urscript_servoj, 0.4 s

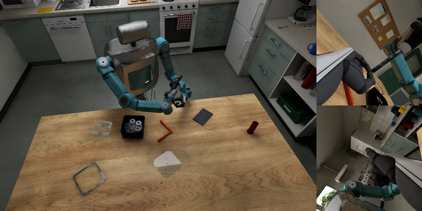R joints 71 -2 -49 55 143 -89 26, 415 94 1117, -94 17 30, 15 98 -9, 0, tips 66 95 79, 21 30 69, 5 31 60. L joints 12 13 -5 97 110 -55 6, 470 81 919, -16 -97 18, -99 15 -5, 0, tips 18 -41 106, 19 -54 108, 7 -45 63. Torso joints 252. Base. Camera 1187 -458 1902, -58 34 -75, 53 85 -3
servoj([1.2377, -0.0328, -0.8615, 0.9594, 2.4876, -1.5565, 0.4565]) # right
rq_move(255) # right
set_thumb([0.066, 0.095, 0.079]) # right
set_index([0.021, 0.030, 0.069]) # right
set_middle([0.005, 0.031, 0.060]) # right
servoj([0.2049, 0.2308, -0.0842, 1.6946, 1.9239, -0.9593, 0.1070]) # left
rq_move(255) # left
set_thumb([0.018, -0.041, 0.106]) # left
set_index([0.019, -0.054, 0.108]) # left
set_middle([0.007, -0.045, 0.063]) # left
set_torso([0.252])
set_base([0.000, 0.000, 0.0000])

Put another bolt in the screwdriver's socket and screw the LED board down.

servoj([1.2383, -0.0321, -0.8617, 0.9619, 2.4872, -1.5553, 0.4575]) # right
set_thumb([0.065, 0.096, 0.080]) # right
set_index([0.021, 0.032, 0.065]) # right
set_middle([0.005, 0.035, 0.057]) # right
servoj([0.2046, 0.2317, -0.0846, 1.6954, 1.9232, -0.9589, 0.1078]) # left
rq_move(241) # left
set_thumb([0.018, -0.032, 0.107]) # left
set_index([0.018, -0.061, 0.108]) # left
set_middle([0.007, -0.043, 0.069]) # left
set_base([0.000, 0.000, -0.0001])
